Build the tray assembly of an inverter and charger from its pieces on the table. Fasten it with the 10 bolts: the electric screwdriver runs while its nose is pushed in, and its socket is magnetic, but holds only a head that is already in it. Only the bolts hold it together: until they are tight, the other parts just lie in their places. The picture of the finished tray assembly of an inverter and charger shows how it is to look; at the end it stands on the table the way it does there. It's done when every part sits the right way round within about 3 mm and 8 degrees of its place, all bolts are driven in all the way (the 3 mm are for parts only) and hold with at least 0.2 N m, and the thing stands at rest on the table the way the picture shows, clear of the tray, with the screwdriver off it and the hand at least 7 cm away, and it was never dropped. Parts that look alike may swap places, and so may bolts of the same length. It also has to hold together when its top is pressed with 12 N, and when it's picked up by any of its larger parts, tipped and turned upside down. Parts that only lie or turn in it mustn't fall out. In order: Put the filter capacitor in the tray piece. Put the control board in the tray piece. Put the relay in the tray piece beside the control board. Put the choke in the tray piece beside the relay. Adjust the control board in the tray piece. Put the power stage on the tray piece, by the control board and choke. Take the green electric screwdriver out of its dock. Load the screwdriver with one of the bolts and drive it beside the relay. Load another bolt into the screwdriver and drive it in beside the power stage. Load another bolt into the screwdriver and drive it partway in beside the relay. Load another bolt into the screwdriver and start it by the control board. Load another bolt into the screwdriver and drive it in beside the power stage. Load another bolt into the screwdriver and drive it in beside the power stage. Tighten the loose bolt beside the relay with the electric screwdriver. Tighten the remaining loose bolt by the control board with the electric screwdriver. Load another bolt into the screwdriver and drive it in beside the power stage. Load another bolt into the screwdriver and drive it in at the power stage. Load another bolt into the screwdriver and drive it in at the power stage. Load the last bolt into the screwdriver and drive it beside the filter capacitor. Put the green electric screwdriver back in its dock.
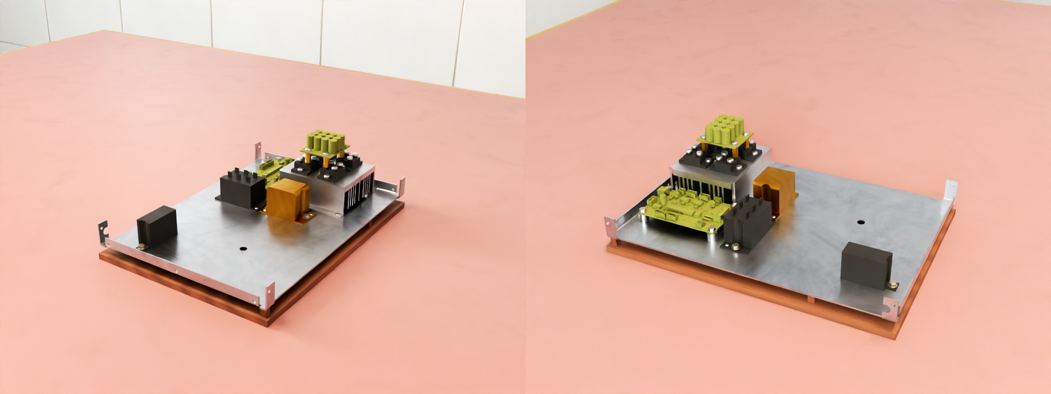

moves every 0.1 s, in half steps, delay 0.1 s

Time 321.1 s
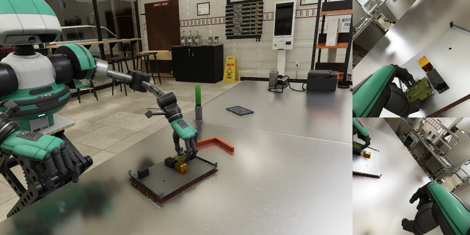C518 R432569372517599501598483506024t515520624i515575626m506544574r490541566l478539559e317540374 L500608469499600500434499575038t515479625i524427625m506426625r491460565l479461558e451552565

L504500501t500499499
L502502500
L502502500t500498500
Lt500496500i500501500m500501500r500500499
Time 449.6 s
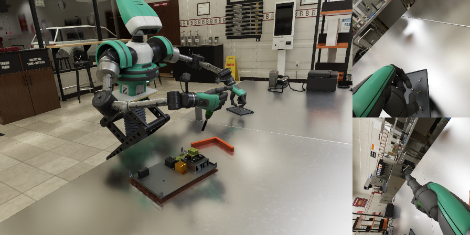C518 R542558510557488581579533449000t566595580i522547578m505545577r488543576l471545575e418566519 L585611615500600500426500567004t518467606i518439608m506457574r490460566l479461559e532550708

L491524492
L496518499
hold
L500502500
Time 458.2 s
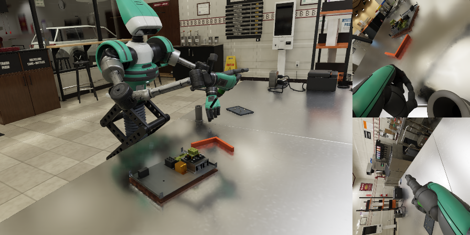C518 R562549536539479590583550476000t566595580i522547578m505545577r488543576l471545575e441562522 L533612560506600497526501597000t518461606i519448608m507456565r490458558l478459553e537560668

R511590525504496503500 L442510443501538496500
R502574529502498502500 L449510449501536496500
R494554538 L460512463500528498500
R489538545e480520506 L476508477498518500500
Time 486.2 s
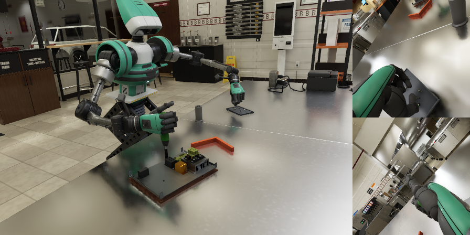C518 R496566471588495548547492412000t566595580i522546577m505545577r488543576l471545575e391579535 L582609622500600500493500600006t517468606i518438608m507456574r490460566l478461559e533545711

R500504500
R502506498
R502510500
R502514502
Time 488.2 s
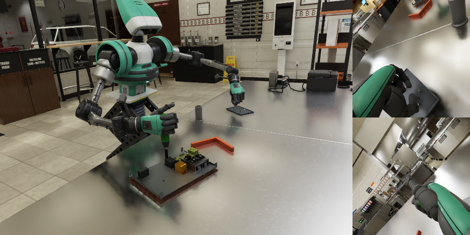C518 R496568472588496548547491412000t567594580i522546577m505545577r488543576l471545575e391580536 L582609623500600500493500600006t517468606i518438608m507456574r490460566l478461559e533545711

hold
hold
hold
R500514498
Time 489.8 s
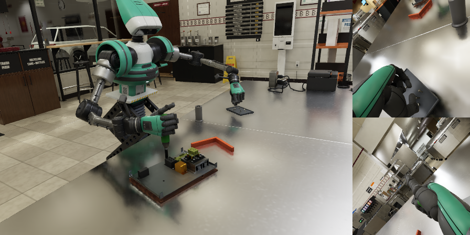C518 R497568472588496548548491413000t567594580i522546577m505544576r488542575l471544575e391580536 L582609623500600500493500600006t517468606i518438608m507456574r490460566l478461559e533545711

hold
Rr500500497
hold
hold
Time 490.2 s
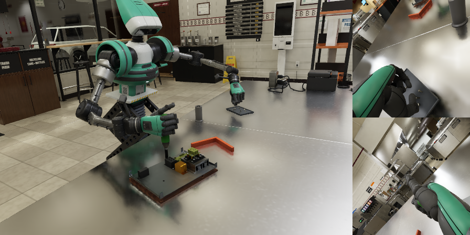C518 R497569472588497548548491412000t567594580i522546578m505544577r489542575l471545575e391580536 L582609623500600500493500600006t517468606i518438608m507456574r490460566l478461559e533545711

hold
R498508498
R499502496
R497496495
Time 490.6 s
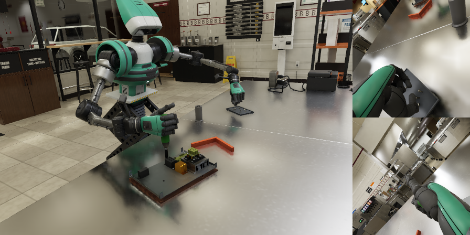C518 R497568471588496548547491412000t567594580i522546578m505544577r489542575l471545575e391580536 L582609622500600500493500600006t517468606i518438608m507456574r490460566l478461559e533545711

R497496495
R496498497
hold
hold
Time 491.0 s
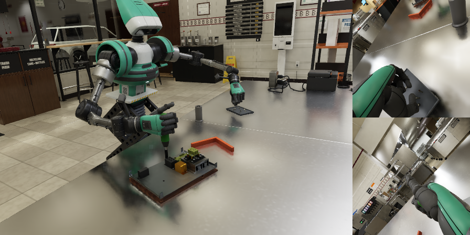C518 R496567471588495548547492412000t567594580i522546577m505544577r489542575l471545575e391580536 L582609622500600500493500600006t517468606i518438608m507456574r490460566l478461559e533545711

hold
hold
hold
hold
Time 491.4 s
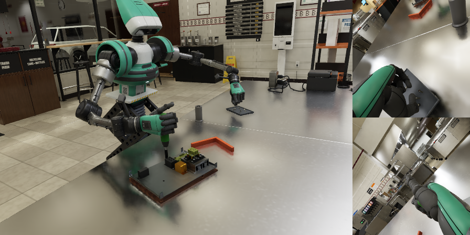C518 R496567471588495548547492412000t567594580i522546577m505544577r489542575l471545575e391580536 L582609622500600500493500600006t517468606i518438608m507456574r490460566l478461559e533545711

hold
hold
hold
hold
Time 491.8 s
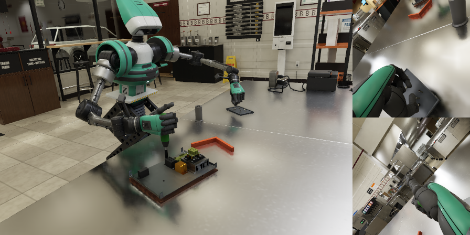C518 R496567471588495548547492412000t567594580i522546577m505544577r489542575l471545575e391580536 L582609622500600500493500600006t517468606i518438608m507456574r490460566l478461559e533545711

hold
hold
hold
hold
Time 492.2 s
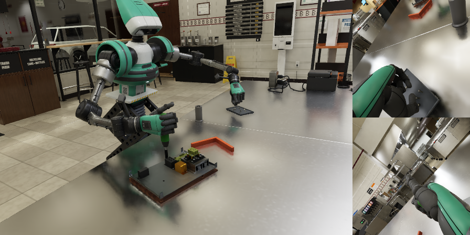C518 R496567471588495548547492412000t567594580i522546577m505544577r489542575l471545575e391580536 L582609622500600500493500600006t517468606i518438608m507456574r490460566l478461559e533545711

hold
hold
hold
hold
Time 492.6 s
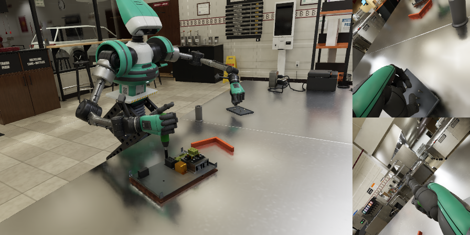C518 R496567471588495548547492412000t567594580i522546577m505544577r489542575l471545575e391580536 L582609622500600500493500600006t517468606i518438608m507456574r490460566l478461559e533545711

hold
hold
hold
hold
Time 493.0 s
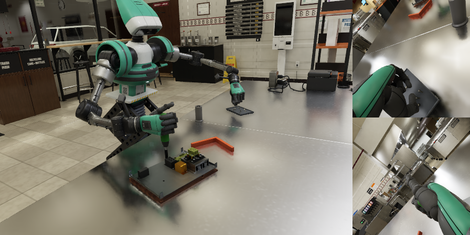C518 R496567471588495548547492412000t567594580i522546577m505544577r489542575l471545575e391580536 L582609622500600500493500600006t517468606i518438608m507456574r490460566l478461559e533545711

hold
hold
hold
hold
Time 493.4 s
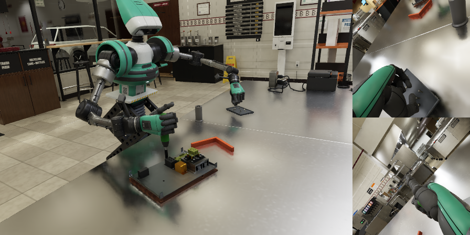C518 R496567471588495548547492412000t567594580i522546577m505544577r489542575l471545575e391580536 L582609622500600500493500600006t517468606i518438608m507456574r490460566l478461559e533545711

hold
hold
hold
hold
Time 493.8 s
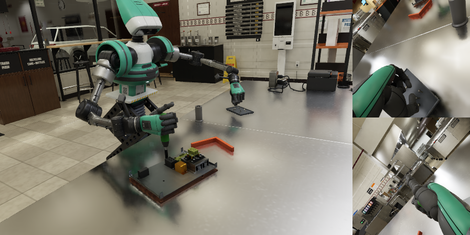C518 R496567471588495548547492412000t567594580i522546577m505544577r489542575l471545575e391580536 L582609622500600500493500600006t517468606i518438608m507456574r490460566l478461559e533545711

hold
hold
hold
hold
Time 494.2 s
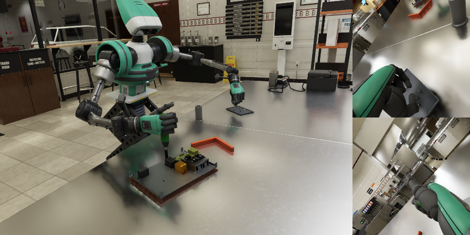C518 R496567471588495548547492412000t567594580i522546577m505544577r489542575l471545575e391580536 L582609622500600500493500600006t517468606i518438608m507456574r490460566l478461559e533545711

hold
hold
hold
hold
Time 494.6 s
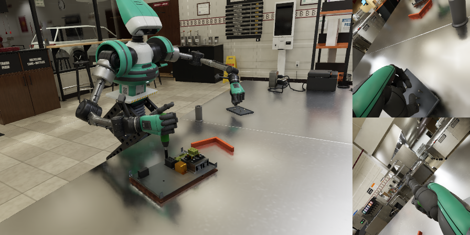C518 R496567471588495548547492412000t567594580i522546577m505544577r489542575l471545575e391580536 L582609622500600500493500600006t517468606i518438608m507456574r490460566l478461559e533545711

hold
hold
hold
hold
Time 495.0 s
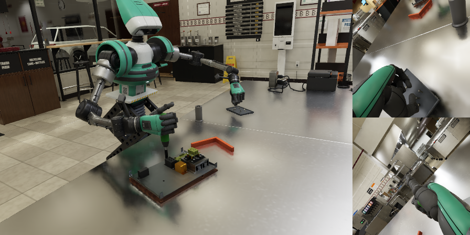C518 R496567471588495548547492412000t567594580i522546577m505544577r489542575l471545575e391580536 L582609622500600500493500600006t517468606i518438608m507456574r490460566l478461559e533545711

hold
hold
hold
hold
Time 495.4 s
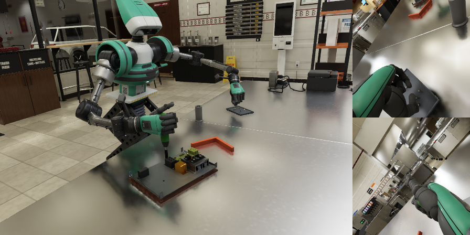C518 R496567471588495548547492412000t567594580i522546577m505544577r489542575l471545575e391580536 L582609622500600500493500600006t517468606i518438608m507456574r490460566l478461559e533545711

hold
hold
hold
hold
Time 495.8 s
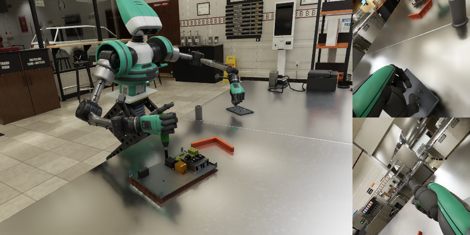C518 R496567471588495548547492412000t567594580i522546577m505544577r489542575l471545575e391580536 L582609622500600500493500600006t517468606i518438608m507456574r490460566l478461559e533545711

hold
hold
hold
hold
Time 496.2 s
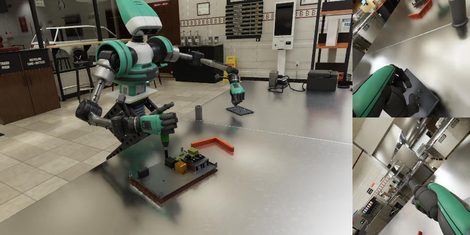C518 R496567471588495548547492412000t567594580i522546577m505544577r489542575l471545575e391580536 L582609622500600500493500600006t517468606i518438608m507456574r490460566l478461559e533545711

hold
hold
hold
hold
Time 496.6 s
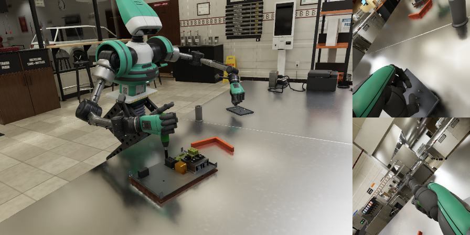C518 R496567471588495548547492412000t567594580i522546577m505544577r489542575l471545575e391580536 L582609622500600500493500600006t517468606i518438608m507456574r490460566l478461559e533545711

hold
hold
hold
hold
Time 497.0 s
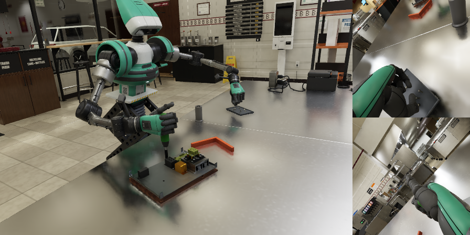C518 R496567471588495548547492412000t567594580i522546577m505544577r489542575l471545575e391580536 L582609622500600500493500600006t517468606i518438608m507456574r490460566l478461559e533545711

hold
hold
hold
hold
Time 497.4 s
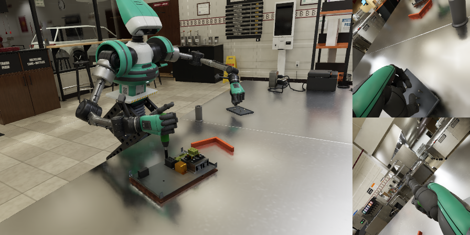C518 R496567471588495548547492412000t567594580i522546577m505544577r489542575l471545575e391580536 L582609622500600500493500600006t517468606i518438608m507456574r490460566l478461559e533545711

hold
hold
hold
hold
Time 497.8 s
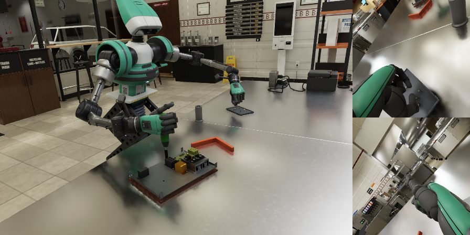C518 R496567471588495548547492412000t567594580i522546577m505544577r489542575l471545575e391580536 L582609622500600500493500600006t517468606i518438608m507456574r490460566l478461559e533545711

hold
hold
hold
hold
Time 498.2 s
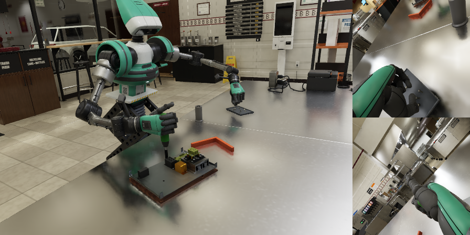C518 R496567471588495548547492412000t567594580i522546577m505544577r489542575l471545575e391580536 L582609622500600500493500600006t517468606i518438608m507456574r490460566l478461559e533545711

hold
hold
hold
hold
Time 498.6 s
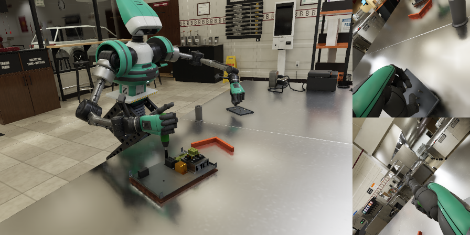C518 R496567471588495548547492412000t567594580i522546577m505544577r489542575l471545575e391580536 L582609622500600500493500600006t517468606i518438608m507456574r490460566l478461559e533545711

hold
hold
hold
hold
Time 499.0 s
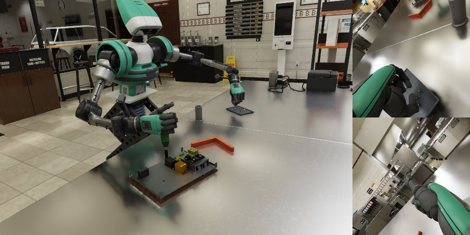C518 R496567471588495548547492412000t567594580i522546577m505544577r489542575l471545575e391580536 L582609622500600500493500600006t517468606i518438608m507456574r490460566l478461559e533545711

hold
hold
hold
R500500498 L498502500
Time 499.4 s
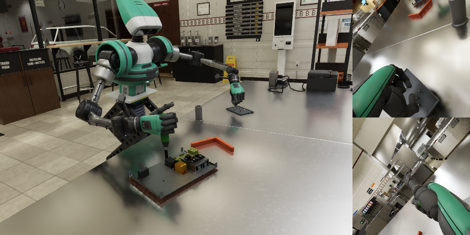C518 R496567471588495548547492412000t567594580i522546577m505544577r489542575l471545575e391580536 L582609622500600500493500600006t517468606i518438608m507456574r490460566l478461559e533545711

R498494500 L496506499
R498490500 L492514498500498500500
R498484500 L488520498500496500500
R500482502 L488524500500496500500
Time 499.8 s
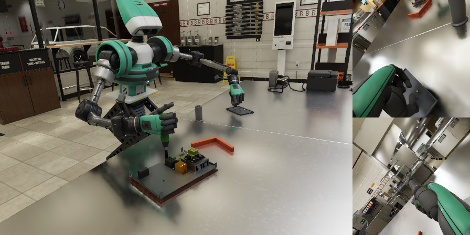C518 R496566471588494548547492412000t566595580i522546577m505544577r489542575l471545575e391579536 L581612622500600500491500600006t517468606i518438608m507456574r490460566l478461559e532545712

R500488502 L489524502
L494520501
L498514500500498500500
L500508500
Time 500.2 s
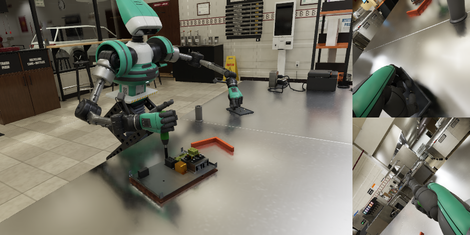C518 R496565471588494548547492412000t566595580i522546577m505544577r489542575l471545575e391579535 L579616622500600500490500599006t517468606i518438608m507456574r490460566l478461559e532546711

hold
hold
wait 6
R500500502
R498502502
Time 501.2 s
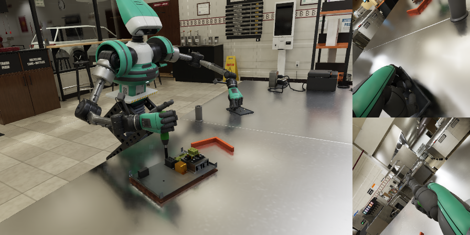C518 R496565471588494548547492412000t566595580i522546577m505544577r489542575l471545575e391579535 L579616622500600500490500599006t517468606i518438608m507456574r490460566l478461559e532547711

R498506502
R498506500
R500506500
R500506500
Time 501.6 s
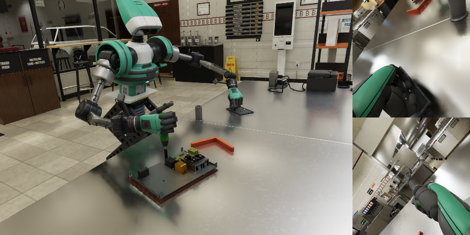C518 R496566471588494548547492412000t566595580i522546577m505544577r489542575l471545575e391580536 L579616622500600500490500599006t517468606i518438608m507456574r490460566l478461559e532547711

R502506502
R504504501
hold
hold
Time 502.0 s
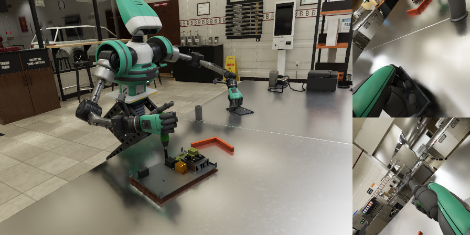C518 R496567471588495548547492412000t567595580i522546577m505544577r489542575l471545575e391579536 L579616622500600500490500599006t517468606i518438608m507456574r490460566l478461559e532547711

R498502500
R496502499
hold
hold
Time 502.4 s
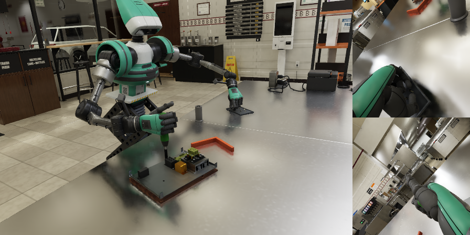C518 R496567471588495548547492412000t567595580i522546577m505544577r489542575l471545575e391579536 L579616622500600500490500599006t517468606i518438608m507456574r490460566l478461559e532547711

hold
R500504502
R499502504
R499502504
hold
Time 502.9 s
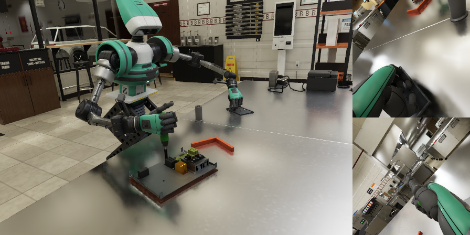C518 R496567471588495548547492412000t567595580i522546577m505544577r489542575l471545575e391580536 L579616622500600500490500599006t517468606i518438608m507456574r490460566l478461559e532547711

R500502498
hold
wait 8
R500498500
R500492500
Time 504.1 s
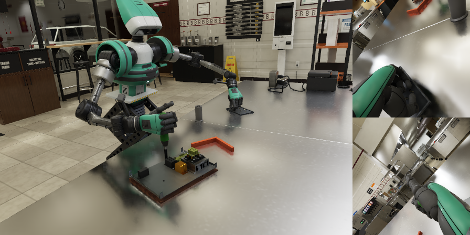C518 R496566471588495548547492412000t566595580i522546577m505544577r489542575l471545575e391579536 L579616622500600500490500599006t517468606i518438608m507456574r490460566l478461559e532547711

R498488500
R498486500
hold
hold
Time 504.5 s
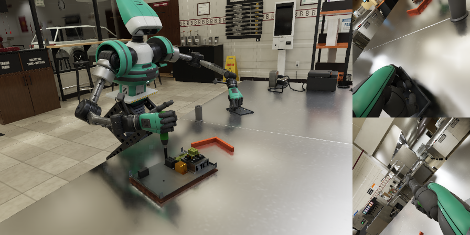C518 R496565471588494548547492412000t566595580i522546577m505544577r489542575l471545575e391579535 L579616622500600500490500599006t517468606i518438608m507456574r490460566l478461559e532547711

hold
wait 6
R500502500
R500506500
R500508500
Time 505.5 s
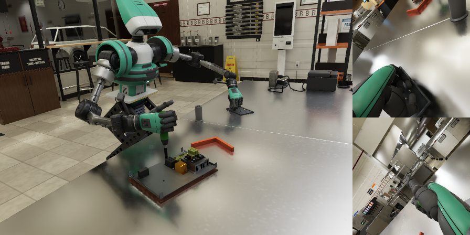C518 R496566471588494548547492412000t566595580i522546577m505544577r489542575l471545575e391579536 L579616622500600500490500599006t517468606i518438608m507456574r490460566l478461559e532547711

R500506500
R502504502
R502504502
R502504502
